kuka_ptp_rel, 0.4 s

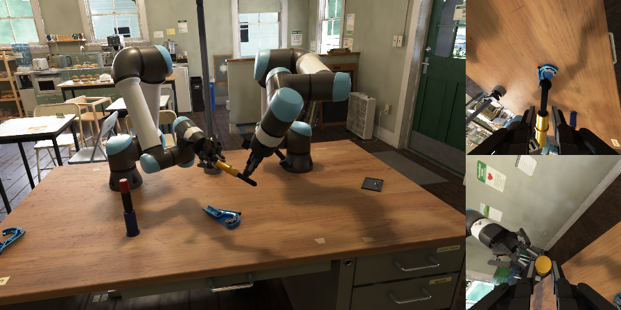R joints 34 21 130 228 99 65, 503 -13 258, 89 40 -22, 0 -49 -87, 23. L joints 12 30 64 66 68 69, 586 77 259, -50 -27 -82, 80 -51 -32, 26. Camera 1472 -83 659, -92 12 -37, 14 99 -4

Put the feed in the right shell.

R: PTP_REL {A1 -3.40, A2 -1.20, A3 1.86, A4 -2.30, A5 -8.01, A6 0.21}
R: GRIP(0.0)
L: PTP_REL {A1 0.37, A2 -0.49, A3 2.17, A4 1.82, A5 -0.17, A6 0.35}
L: GRIP(26.7)
